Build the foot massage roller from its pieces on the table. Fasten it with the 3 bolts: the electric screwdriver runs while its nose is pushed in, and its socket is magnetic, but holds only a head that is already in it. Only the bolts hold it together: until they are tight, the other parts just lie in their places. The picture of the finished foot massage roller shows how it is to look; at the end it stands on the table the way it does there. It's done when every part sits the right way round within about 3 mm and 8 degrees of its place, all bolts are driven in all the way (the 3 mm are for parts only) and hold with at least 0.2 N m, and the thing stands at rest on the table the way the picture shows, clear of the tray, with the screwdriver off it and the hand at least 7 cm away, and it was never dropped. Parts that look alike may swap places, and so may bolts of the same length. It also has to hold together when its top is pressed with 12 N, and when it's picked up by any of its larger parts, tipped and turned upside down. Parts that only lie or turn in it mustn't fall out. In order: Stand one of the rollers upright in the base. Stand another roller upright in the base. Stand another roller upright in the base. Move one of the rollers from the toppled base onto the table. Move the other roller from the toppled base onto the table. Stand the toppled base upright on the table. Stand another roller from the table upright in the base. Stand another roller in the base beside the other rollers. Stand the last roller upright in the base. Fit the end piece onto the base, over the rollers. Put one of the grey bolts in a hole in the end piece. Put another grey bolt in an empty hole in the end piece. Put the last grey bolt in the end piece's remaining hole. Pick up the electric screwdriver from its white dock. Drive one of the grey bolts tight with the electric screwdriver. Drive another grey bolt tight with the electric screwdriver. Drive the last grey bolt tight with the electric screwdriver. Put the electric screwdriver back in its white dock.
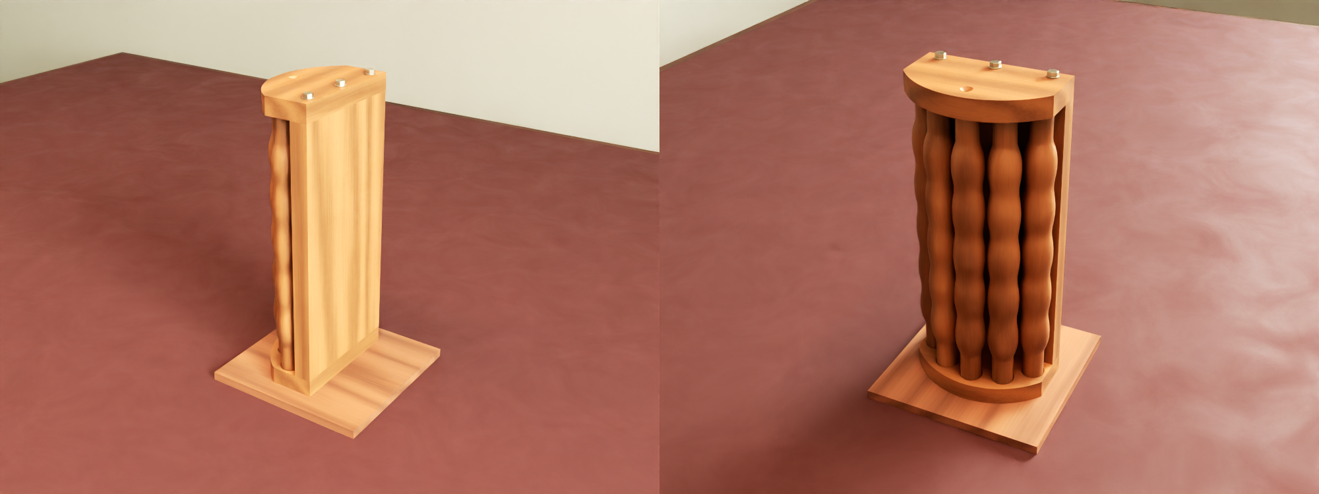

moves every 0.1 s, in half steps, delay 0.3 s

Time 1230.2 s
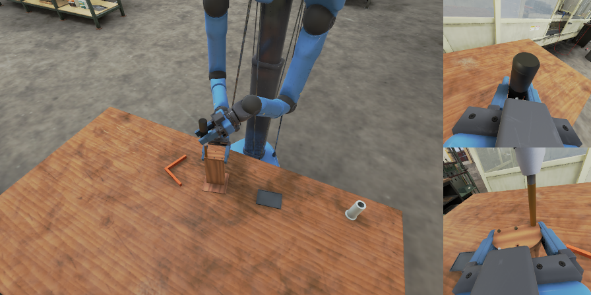C550 R490696395484529406401501517086e494677530 L476658395414539467464499593035e575674463

hold
hold
hold
hold
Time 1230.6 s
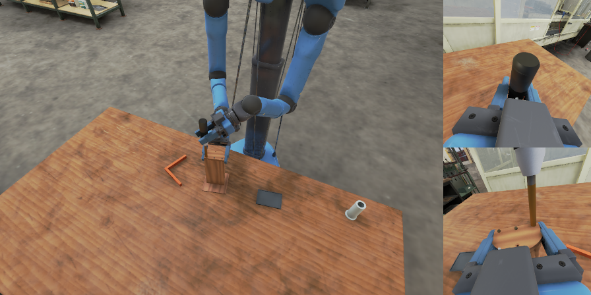C550 R490696395484529406401501517086e494677530 L476658395414539467464499593035e575674463

hold
hold
L500510500
hold
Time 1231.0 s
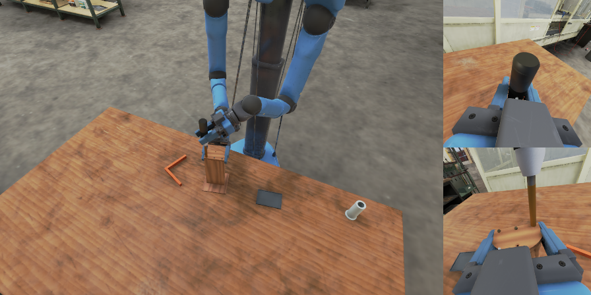C550 R490696395484529406401501517086e494677530 L476658395414539467464499593035e575674463

hold
hold
hold
hold
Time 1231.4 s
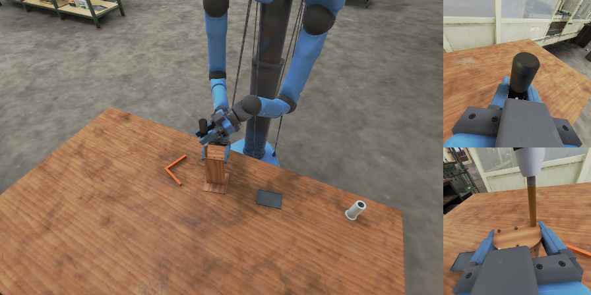C550 R490696395484529406401501517086e494677530 L476658395414539466463499593035e575674463

L500512500
hold
hold
hold
hold
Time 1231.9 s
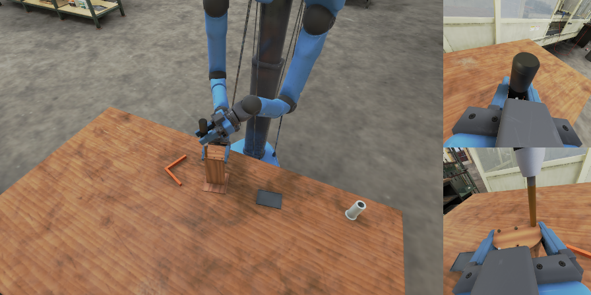C550 R490696395484529406401501517086e494677530 L476659395414539467464499593035e575674463

hold
hold
hold
hold
hold
hold
hold
L500512500
hold
hold
hold
hold
hold
hold
hold
hold
hold
hold
hold
L499514498
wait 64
L500512500
L500510500
L499504498
L499494498
L499488498
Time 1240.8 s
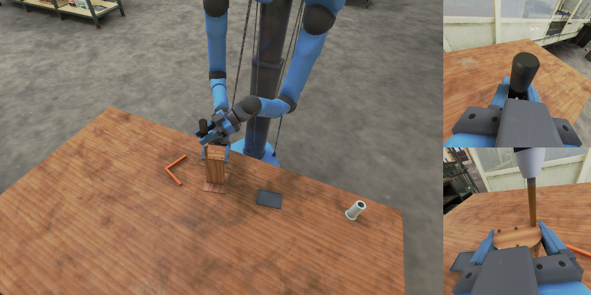C550 R490696395484529406401501517086e494677530 L476659395414539467464499593035e575674463

L499482498
L500474500
L501480502
L501488502
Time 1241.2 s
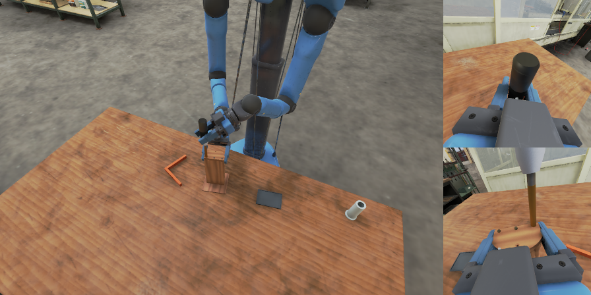C550 R490696395484529406401501517086e494677530 L475657395414540467464499593035e574674462

hold
hold
hold
hold
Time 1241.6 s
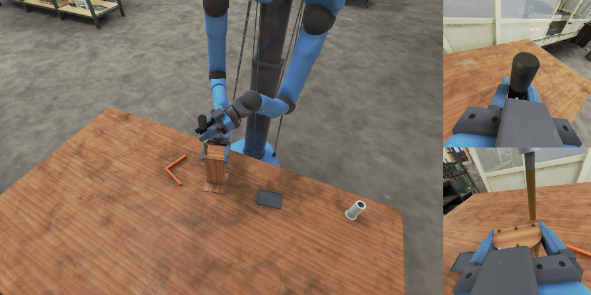C550 R490696395484529406401501517086e494677530 L475654395414540467463499593035e573674461

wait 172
L500500500
L499506503
L499510503
L501510502
L501510502
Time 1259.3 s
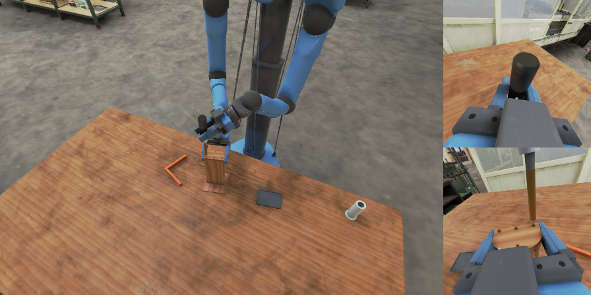C550 R490696395484529406401501517086e494677530 L475654395414540467464499593035e573674461

L500506500
L500502500
L503502501
L504502502
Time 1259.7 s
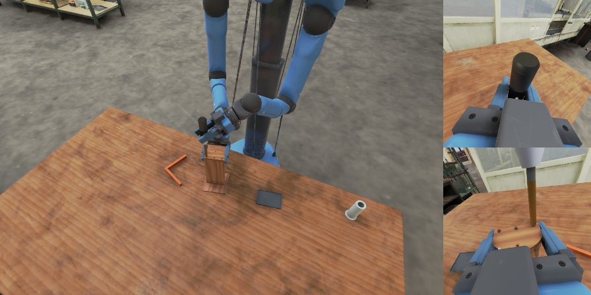C550 R490696395484529406401501517086e494677530 L475657395414540467464499593035e574674462

L502500503
L499500503
L497500502
L494500499
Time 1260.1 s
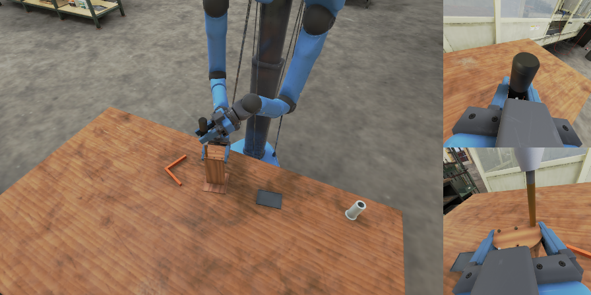C550 R490696395484529406401501517086e494677530 L476657395414539467464499593035e574674463

L498500497
hold
L504500500
hold
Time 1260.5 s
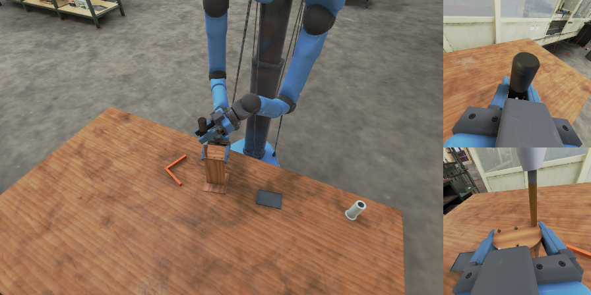C550 R490696395484529406401501517086e494677530 L475657395414540467464499593035e574674463

L501498502
L499498503
L498498501
L498500501
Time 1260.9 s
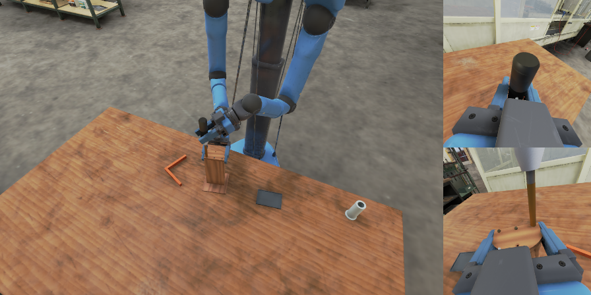C550 R490696395484529406401501517086e494677530 L476657395414539467464499593035e574674463

hold
L500502500
L500506500
L500508500
L500510500
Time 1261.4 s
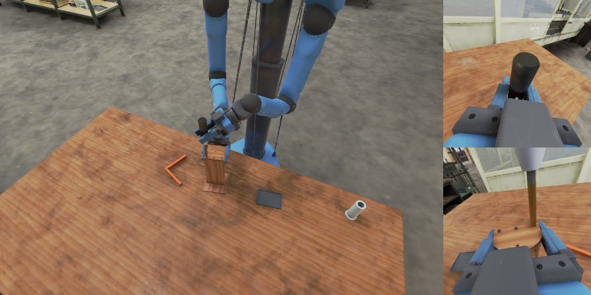C550 R490696395484529406401501517086e494677530 L475657395414540467464499593035e574674463

L500510500
hold
hold
L497508502
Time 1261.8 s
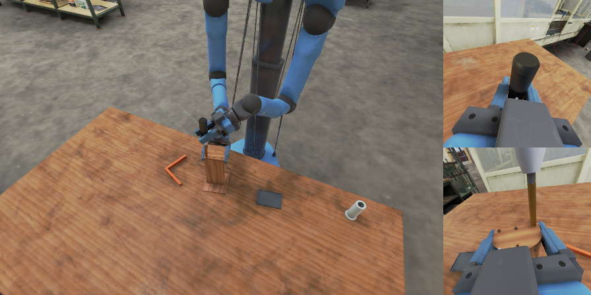C550 R490696395484529406401501517086e494677530 L476658395414539467464499593035e574674463

L497510502
hold
L500510500
hold
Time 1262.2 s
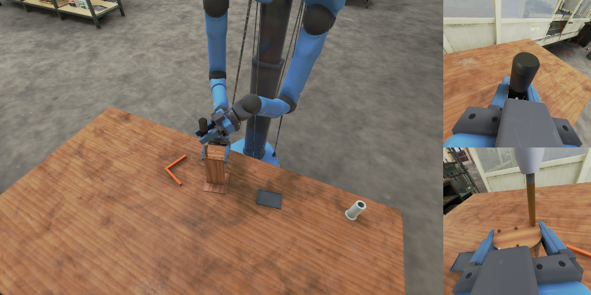C550 R490696395484529406401501517086e494677530 L476658395414539466463500593035e575674463

L498508501
L498510501
hold
hold
